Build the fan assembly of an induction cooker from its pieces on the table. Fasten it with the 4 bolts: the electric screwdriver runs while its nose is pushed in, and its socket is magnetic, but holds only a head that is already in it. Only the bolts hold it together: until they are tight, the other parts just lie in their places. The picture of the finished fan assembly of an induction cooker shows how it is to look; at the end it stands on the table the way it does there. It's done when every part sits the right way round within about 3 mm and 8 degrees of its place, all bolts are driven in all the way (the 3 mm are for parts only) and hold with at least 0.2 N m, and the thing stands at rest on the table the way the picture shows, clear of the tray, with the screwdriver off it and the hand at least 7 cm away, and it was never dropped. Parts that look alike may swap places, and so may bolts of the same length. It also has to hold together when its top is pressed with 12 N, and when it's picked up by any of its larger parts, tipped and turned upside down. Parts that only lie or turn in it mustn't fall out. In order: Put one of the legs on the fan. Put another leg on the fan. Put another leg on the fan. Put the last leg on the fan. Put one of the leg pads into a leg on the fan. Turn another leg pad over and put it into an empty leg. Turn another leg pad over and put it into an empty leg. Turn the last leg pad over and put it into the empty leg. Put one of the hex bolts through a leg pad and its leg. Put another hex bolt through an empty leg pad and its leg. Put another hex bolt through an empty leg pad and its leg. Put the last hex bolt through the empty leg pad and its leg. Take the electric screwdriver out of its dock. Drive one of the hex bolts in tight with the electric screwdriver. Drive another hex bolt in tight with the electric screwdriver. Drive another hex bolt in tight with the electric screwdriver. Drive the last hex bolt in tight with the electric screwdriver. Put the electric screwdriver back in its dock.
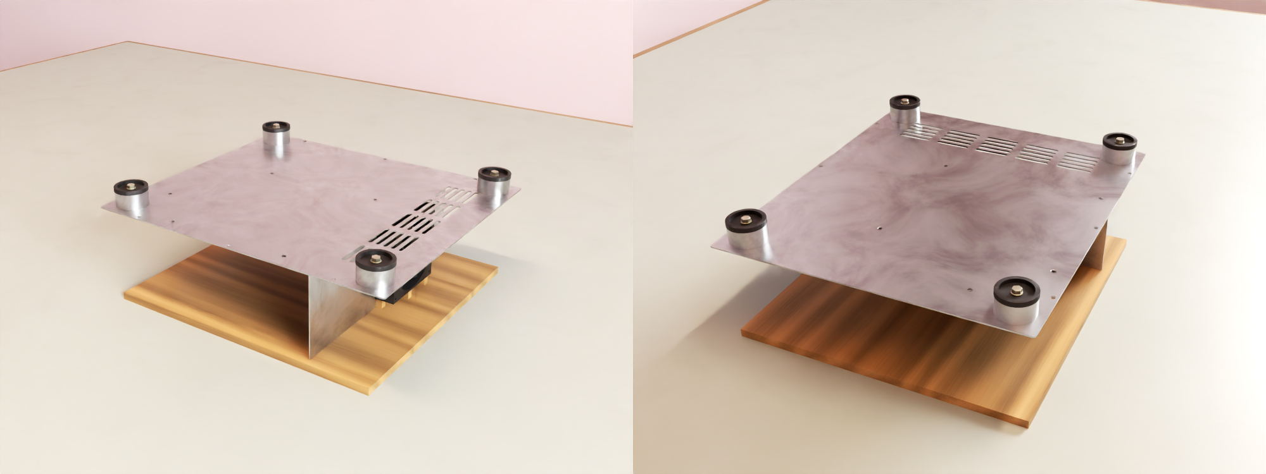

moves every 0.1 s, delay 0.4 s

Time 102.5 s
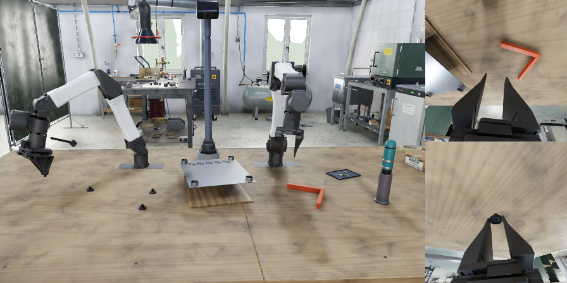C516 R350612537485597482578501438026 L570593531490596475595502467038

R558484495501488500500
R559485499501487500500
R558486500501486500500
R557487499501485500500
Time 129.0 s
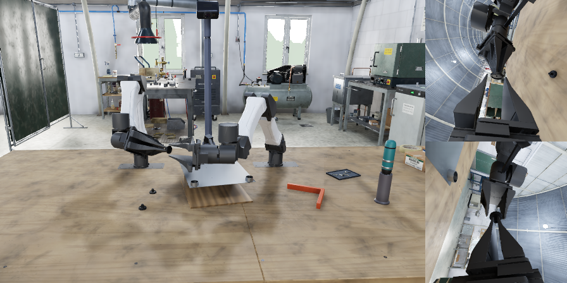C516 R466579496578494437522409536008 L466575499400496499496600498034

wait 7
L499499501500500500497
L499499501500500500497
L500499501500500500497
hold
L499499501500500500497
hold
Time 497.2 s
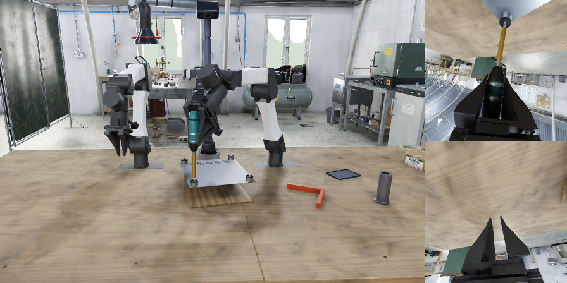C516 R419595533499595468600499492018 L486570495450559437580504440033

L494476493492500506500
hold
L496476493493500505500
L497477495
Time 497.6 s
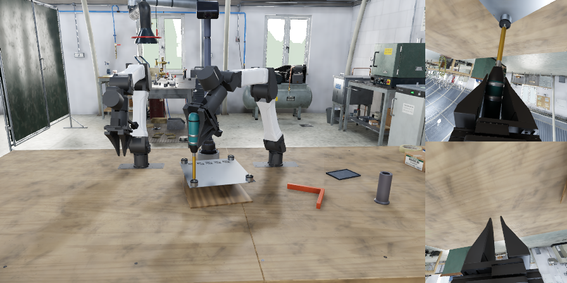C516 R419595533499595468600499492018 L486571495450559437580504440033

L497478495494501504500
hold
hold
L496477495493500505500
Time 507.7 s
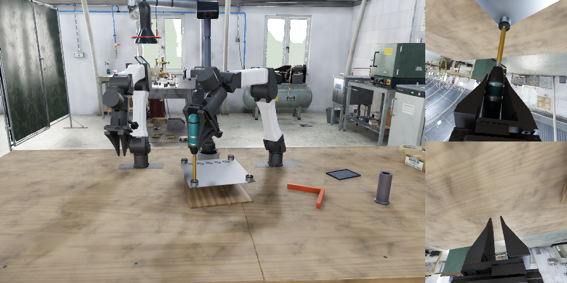C516 R419595533499595468600499492018 L486573495450561438580503439033

L528583532
hold
L526579531
L523572528523500481500
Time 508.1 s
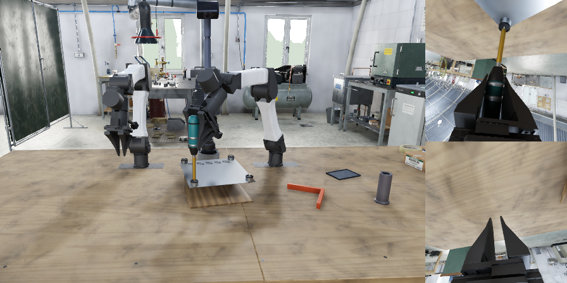C516 R419595533499595468600499492018 L486574495450561438579503439033

L521567526521500483500
L522567525
hold
hold
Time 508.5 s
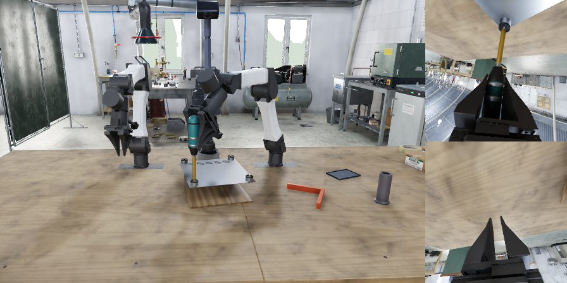C516 R419595533499595468600499492018 L486574495450561439579503439033

hold
L522568526
L524574529524500481500
L527581533526500479500
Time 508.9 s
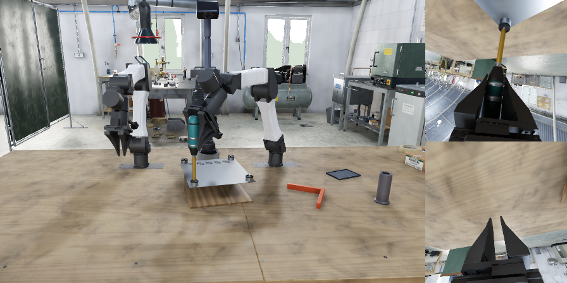C516 R419595533499595468600499492018 L486574495450561438579504439033

L527582534526500479500
L527581534526500479500
hold
L528582533
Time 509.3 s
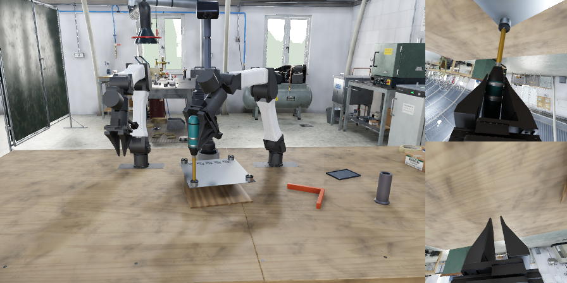C516 R419595533499595468600499492018 L486574495450561439579504439033

hold
hold
L528582533
hold
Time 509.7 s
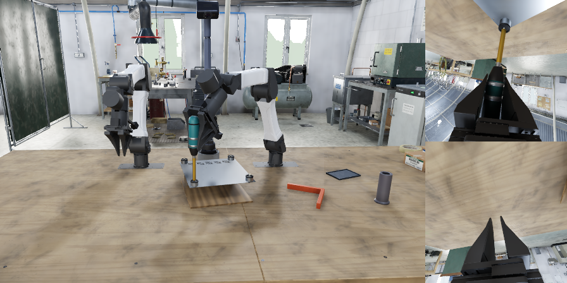C516 R419595533499595468600499492018 L486575495450561439579503439033

hold
hold
L528582533
hold
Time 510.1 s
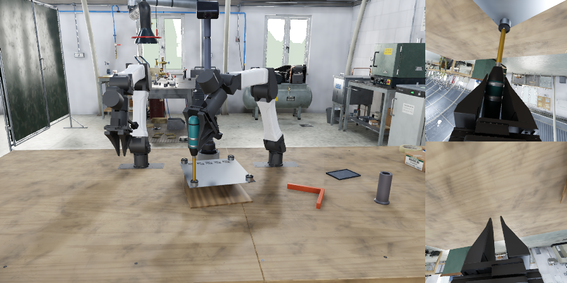C516 R419595533499595468600499492018 L486575495450561439579503439033

hold
hold
hold
L527581533
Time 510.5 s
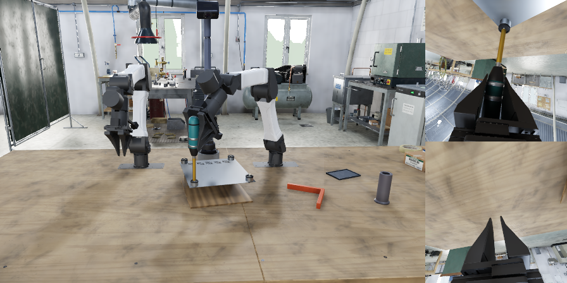C516 R419595533499595468600499492018 L486575495450561439579503439033

L525575530524500481500
L523568525521500483500
L521567526521500483500
L521567526
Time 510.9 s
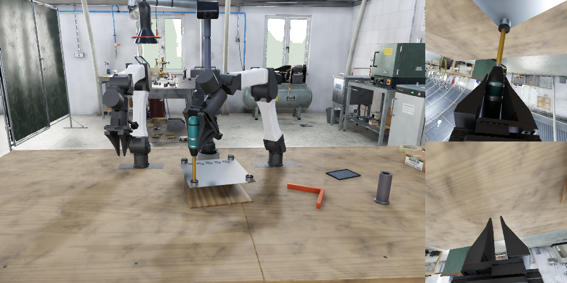C516 R419595533499595468600499492018 L486575495450561439579503439033

hold
hold
hold
L523569527522500482500
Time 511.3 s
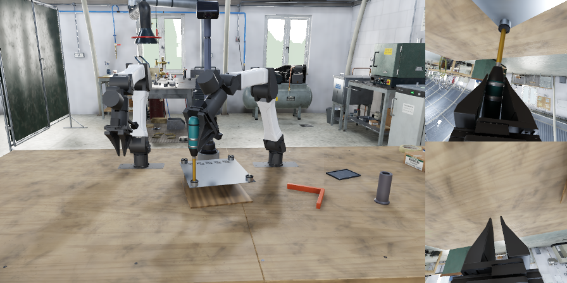C516 R419595533499595468600499492018 L486575495450561438579504439033

L526576531525500480500
L527581534526500479500
L528580534526500479500
L529580533
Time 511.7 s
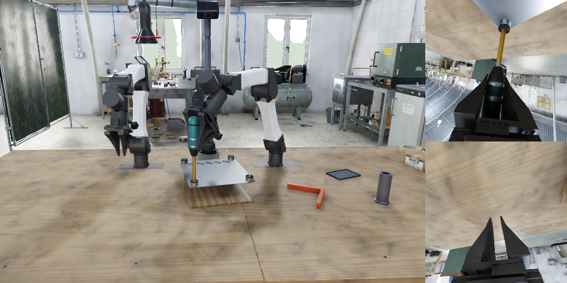C516 R419595533499595468600499492018 L486575495450561438579504439033

hold
hold
hold
hold
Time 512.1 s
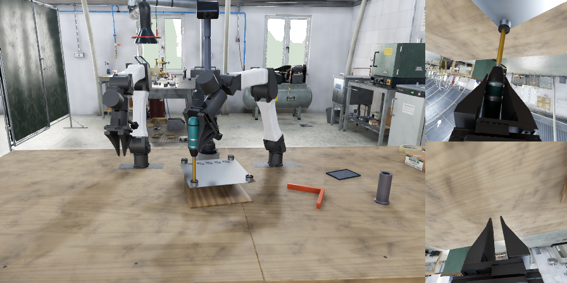C516 R419595533499595468600499492018 L486575495450561439579504439033

hold
L528580534
hold
L529580533
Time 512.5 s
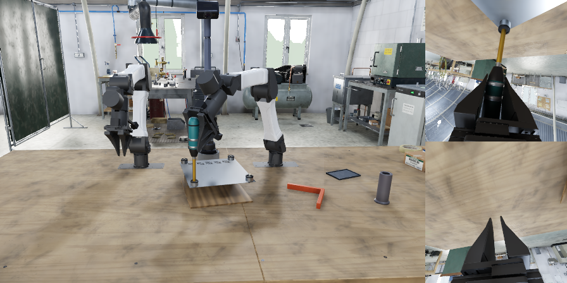C516 R419595533499595468600499492018 L486575495450561439579504439033

hold
L528580534
hold
L528581534
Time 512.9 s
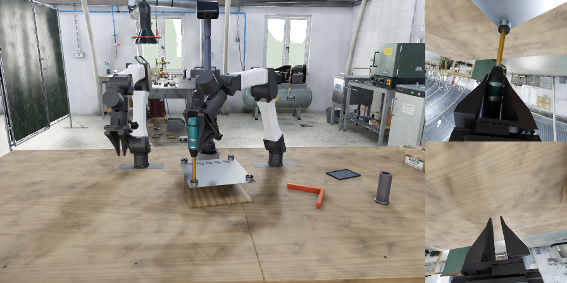C516 R419595533499595468600499492018 L486576495450561439579504439033

L528581534
hold
hold
hold
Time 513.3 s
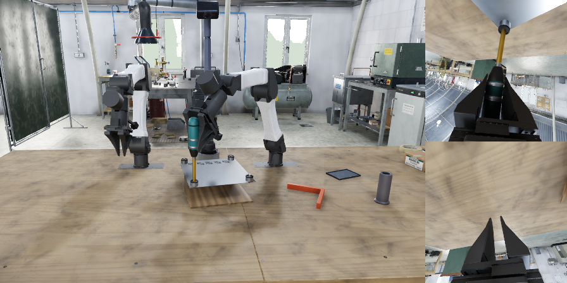C516 R419595533499595468600499492018 L486576495450561438580504440033

hold
L528582533
hold
L528582534
hold
hold
hold
hold
hold
hold
hold
L527579532525500479500
L524572529523500481500
L523568526521500482500
L523568526
hold
L522568526521500483500
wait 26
L520563524520500483500
L518557521518500485500
L516547516515500488500
L510536512511500491500
L509526510507500494500
L509517509503500497500
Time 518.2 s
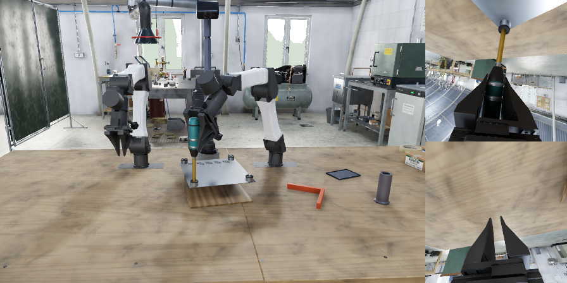C516 R419595533499595468600499492018 L486575495450561438580504440033

L508516510501500498500
L509518510501500499500
L510517510500500499500
L509517512500501499500
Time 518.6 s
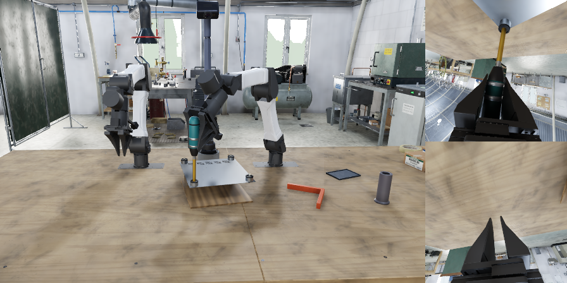C516 R419595533499595468600499492018 L486574495450559437580504440033

L511518511499500500500
L510518512499500500500
L510519512499500500500
L510519511499500500500
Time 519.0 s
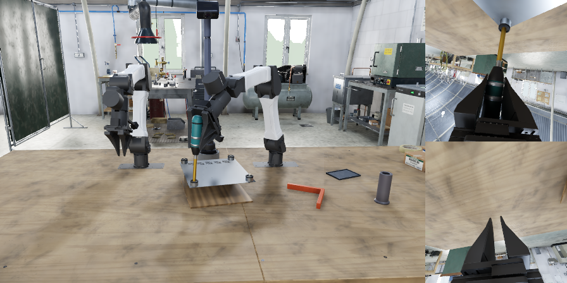C516 R419595533499595468600499492018 L488573497447552433580504440033

L510518511498500500500
L510518511498500500500
L510518510498500500500
L508518511499501500500
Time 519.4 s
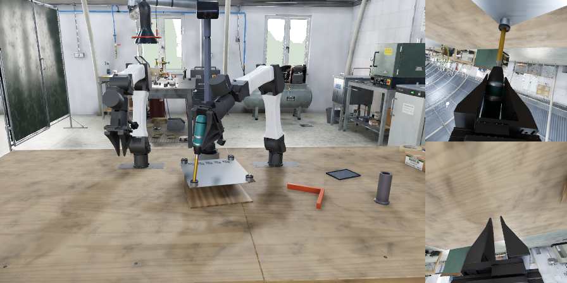C516 R419595533499595468600499492018 L489574499444543429579505439033

L509517509499500500500
L508517510499500500500
L508517509499500500500
L507515507499500499500
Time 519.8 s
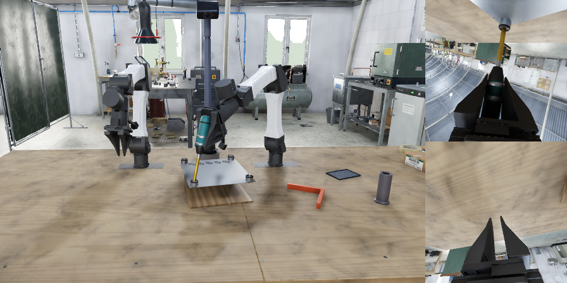C516 R419595533499595468600499492018 L491574501441533426579505439033

L503505504498501500500
L501492499497500502500
L498482497495500503500
L496474494493500505500
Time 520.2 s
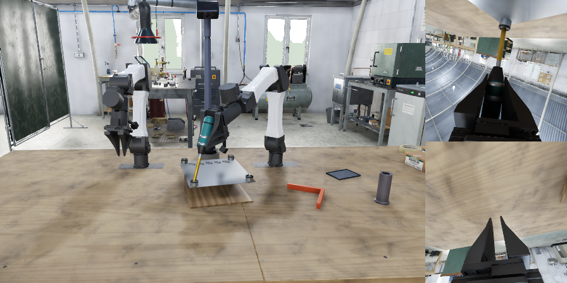C516 R419595533499595468600499492018 L492575503440526425579505439033

L495468493492500506500
L494462493490501507500
L495458493
L495454494490500508500
L496452494489500508500
L496452495
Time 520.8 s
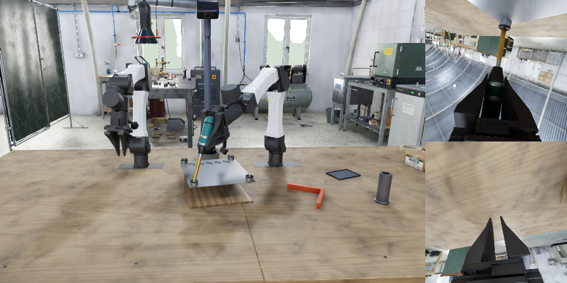C516 R419595533499595468600499492018 L493574503440525424579505439033

L500449494490499507500
L504443492491498507500
L515443490493496505500
L528447488496493503500
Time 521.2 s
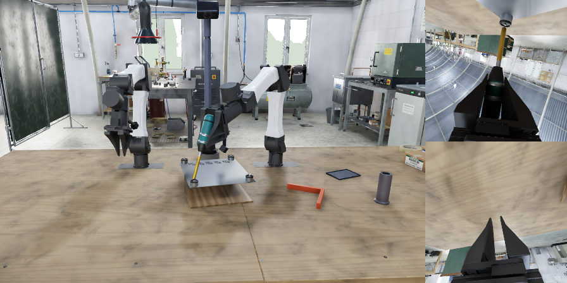C516 R419595533499595468600499492018 L492572503439524424579504438033

L541452488499491500500
L547456490501490499500
L551459495502489498500
L550461500502490498500
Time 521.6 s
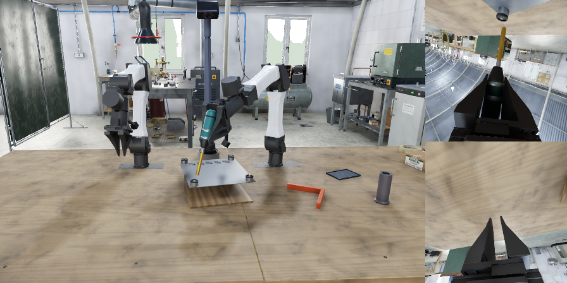C516 R419595533499595468600499492018 L498568501444531423582504442033

L545462504501491498500
L539464505499492499500
L528473504498494500500
L518483501496496501500
